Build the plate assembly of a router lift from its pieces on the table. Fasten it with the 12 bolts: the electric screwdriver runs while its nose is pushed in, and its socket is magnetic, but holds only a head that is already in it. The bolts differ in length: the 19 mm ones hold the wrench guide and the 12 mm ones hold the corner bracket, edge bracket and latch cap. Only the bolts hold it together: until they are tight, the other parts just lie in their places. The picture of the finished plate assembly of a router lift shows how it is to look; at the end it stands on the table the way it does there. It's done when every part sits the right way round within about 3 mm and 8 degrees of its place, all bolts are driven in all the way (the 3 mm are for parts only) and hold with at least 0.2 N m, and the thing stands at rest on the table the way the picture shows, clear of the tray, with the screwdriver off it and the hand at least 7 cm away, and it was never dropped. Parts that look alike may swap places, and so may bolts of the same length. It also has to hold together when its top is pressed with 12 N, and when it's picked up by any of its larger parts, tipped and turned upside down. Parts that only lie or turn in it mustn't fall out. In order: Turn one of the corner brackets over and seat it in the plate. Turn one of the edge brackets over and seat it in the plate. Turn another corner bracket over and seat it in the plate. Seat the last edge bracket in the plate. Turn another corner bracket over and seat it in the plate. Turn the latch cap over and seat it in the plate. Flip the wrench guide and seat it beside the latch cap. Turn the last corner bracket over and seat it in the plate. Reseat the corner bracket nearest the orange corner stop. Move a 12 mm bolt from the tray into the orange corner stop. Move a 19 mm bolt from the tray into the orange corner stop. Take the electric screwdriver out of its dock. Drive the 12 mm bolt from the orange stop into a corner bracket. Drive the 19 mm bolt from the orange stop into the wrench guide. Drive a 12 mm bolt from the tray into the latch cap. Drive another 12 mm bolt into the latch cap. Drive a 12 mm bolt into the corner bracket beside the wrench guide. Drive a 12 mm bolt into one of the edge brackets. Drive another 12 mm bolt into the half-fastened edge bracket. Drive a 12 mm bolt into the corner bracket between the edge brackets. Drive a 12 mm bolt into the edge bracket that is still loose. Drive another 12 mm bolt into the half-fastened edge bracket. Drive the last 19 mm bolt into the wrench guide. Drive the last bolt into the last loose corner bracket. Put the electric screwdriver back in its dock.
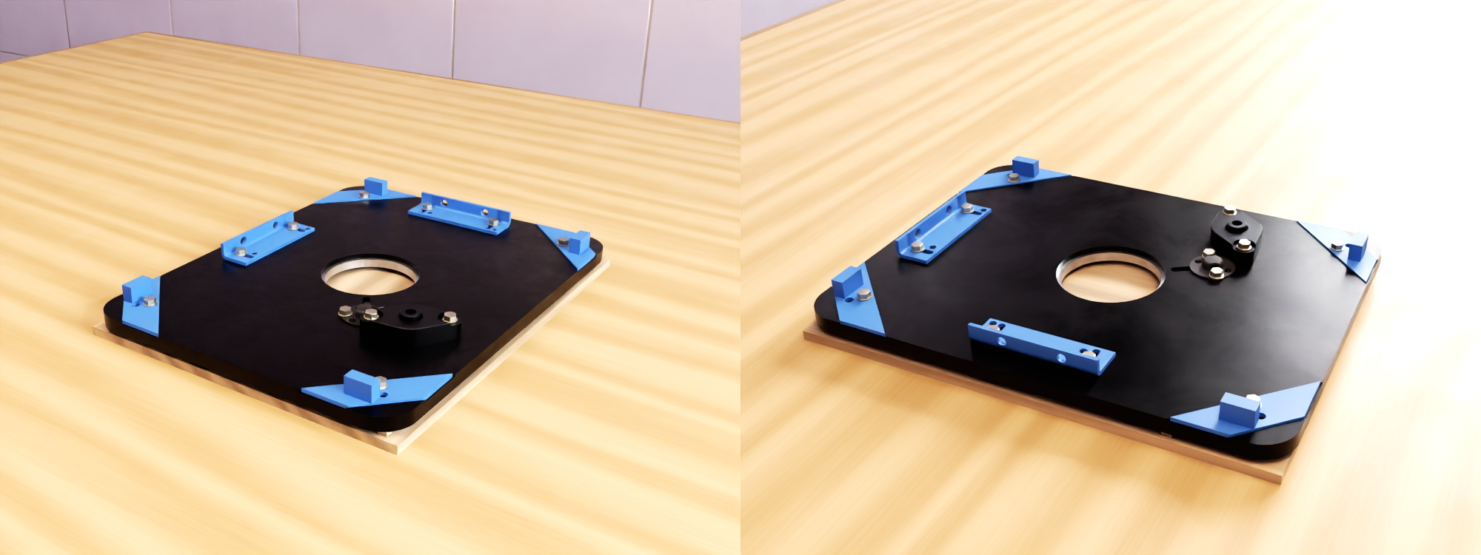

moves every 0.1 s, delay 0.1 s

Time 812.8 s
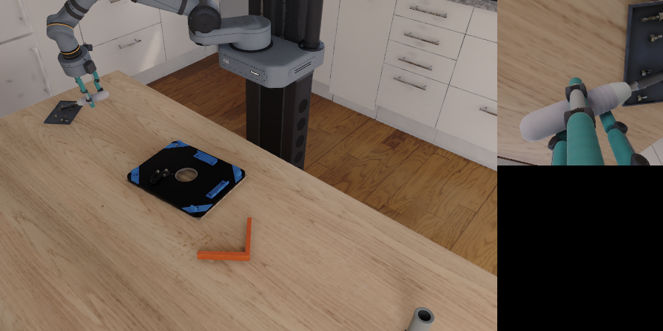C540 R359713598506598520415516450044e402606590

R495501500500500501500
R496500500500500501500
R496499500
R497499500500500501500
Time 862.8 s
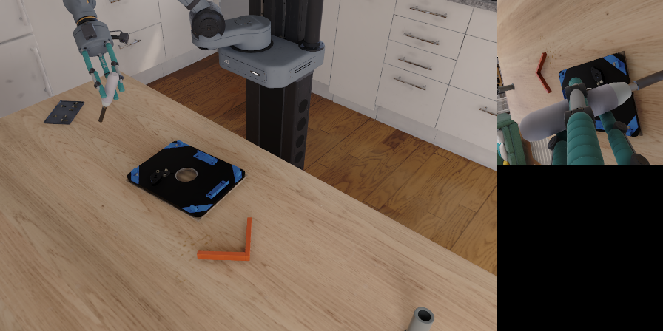C540 R403663526536567435413549502044e425582584

R467502546514486519500
R468502547515485518500
R469502548516484517500
R469502548516483514500
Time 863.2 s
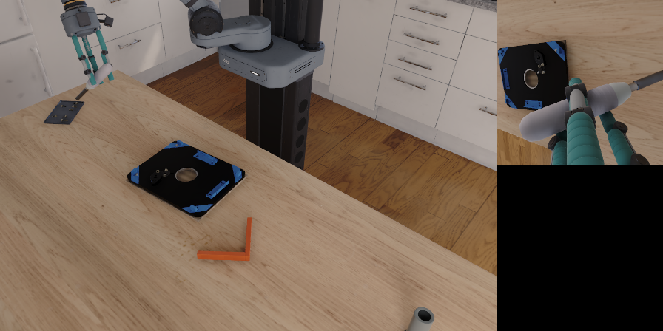C540 R388663549525589462403522488044e424580588

R468502548517482513500
R468505547517482511500
R470510543516483509500
R474518536514485507500
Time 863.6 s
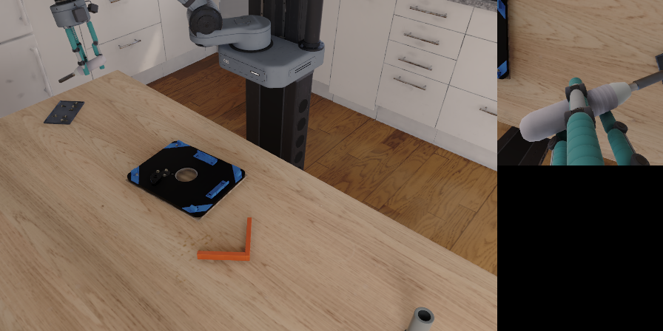C540 R375665569517598490406513468044e419584589

R479527530512487505500
R485537523510490504500
R488546519508492503500
R490549516507493502500
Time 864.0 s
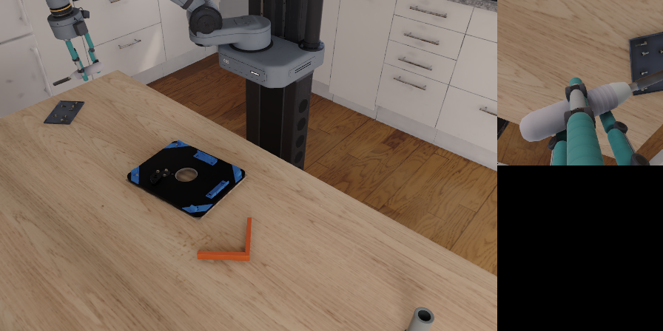C540 R368681580512599507412514455044e414590587

R490550516507493502500
R491548514506494502500
R492544512505494502500
R494537509504495501500
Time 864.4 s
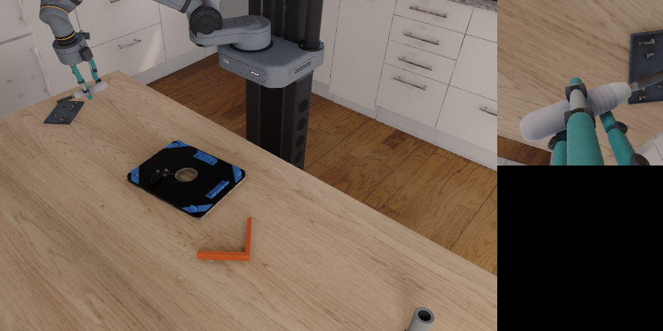C540 R364699585510598516415517450044e409597585

R496529506503497501500
R498518502
R500510500
R500503500
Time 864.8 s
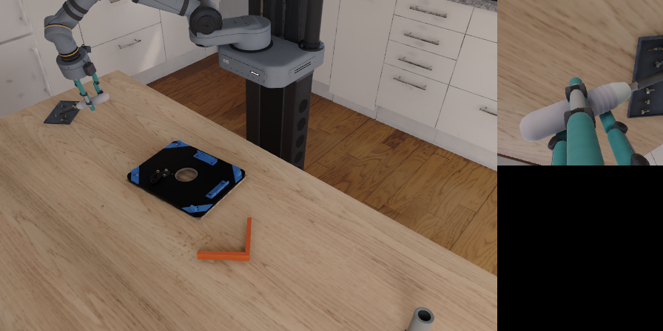C540 R363710587508598520417518447044e404604584

R500501500
hold
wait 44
R499499501500499500500
R496500505500496500500
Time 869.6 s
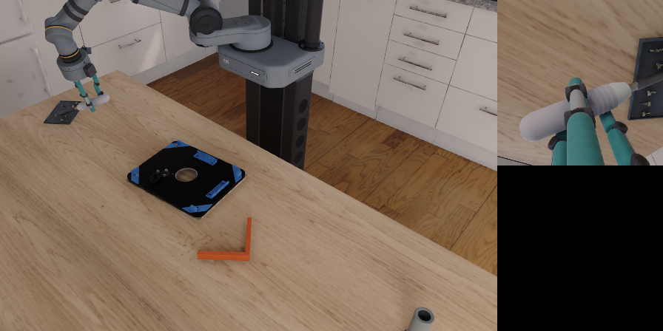C540 R363711587508598520417518447044e404605584

R493502509500494500500
R494503507500495500500
R497503503
R499503500
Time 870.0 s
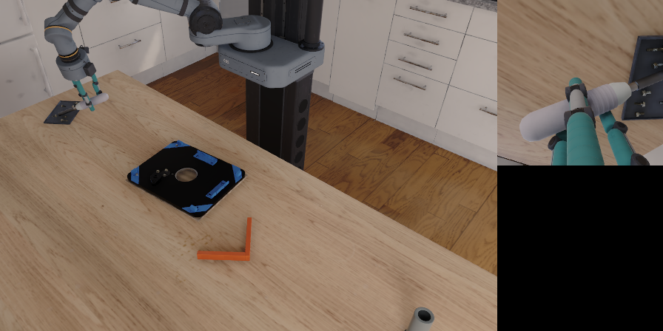C540 R360712590507598521421518442044e403606585

R500502499
R501501500
hold
hold
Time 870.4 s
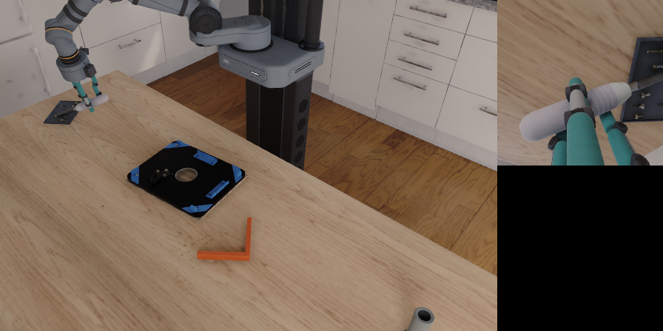C540 R360713590506598521421517442044e403606585

hold
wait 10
R500499499500501499500
R499497497500502499500
R498496497
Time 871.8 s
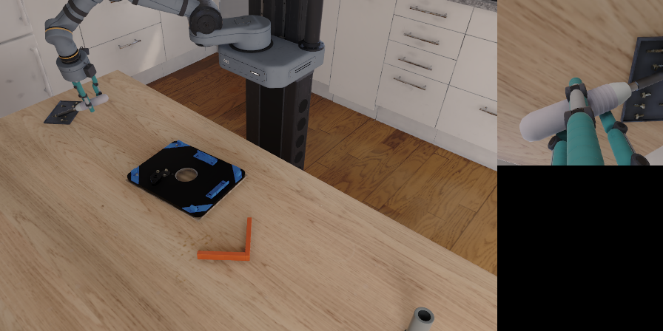C540 R360712590507598521420518443044e402607585

R496497498500501501500
R495499499
R495500500500500502500
R495501500
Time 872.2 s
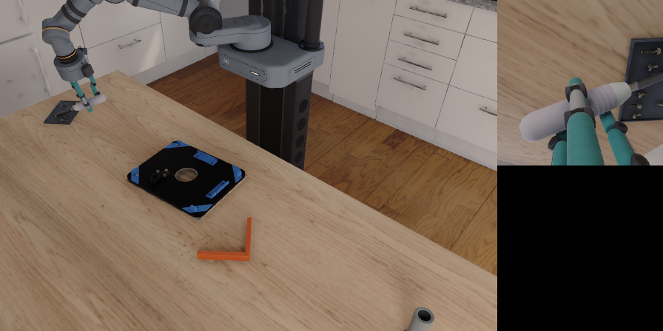C540 R359712589507598521419517444044e402607585

R496501499
R496500499500500502500
R496501500
R496500500
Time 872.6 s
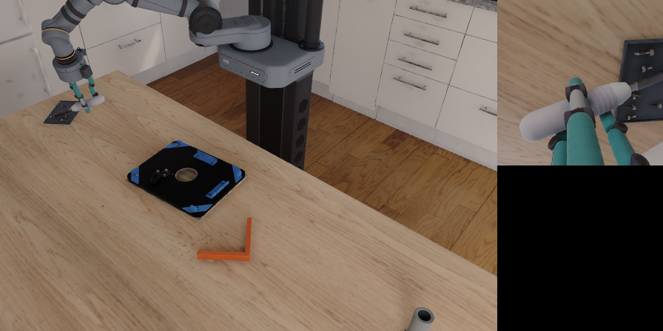C540 R357713589504598521419515444044e402608584

R496500500
R496500500
hold
R499500500
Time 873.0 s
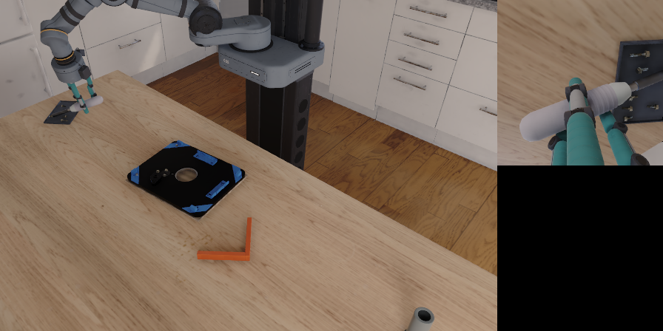C540 R355713589504598521419516443044e401610585

R500501500
R500501499500500501500
hold
hold
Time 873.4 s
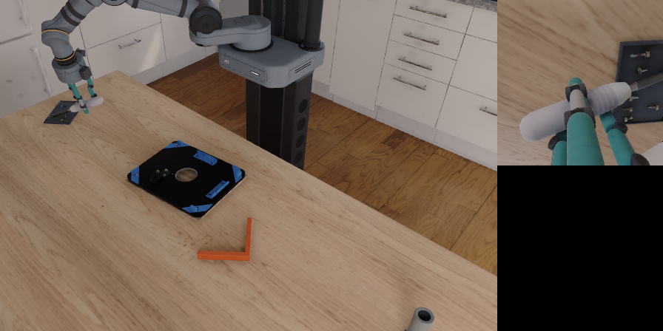C540 R356714589504598521419515444044e401609584

hold
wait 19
R501499501
R503499501
R504499500
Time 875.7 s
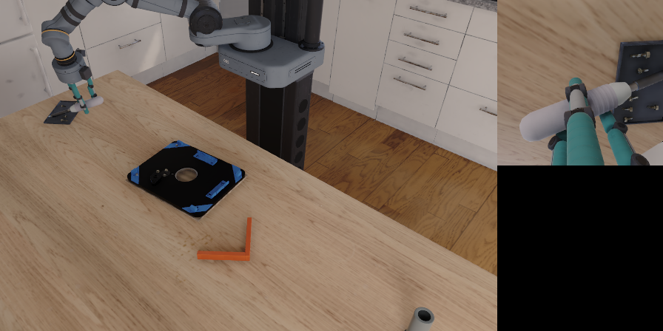C540 R356714589503598521419515443044e402609585

R504498499500501500500
R502498495500503500500
R501499491500506500500
R501500489500508500500
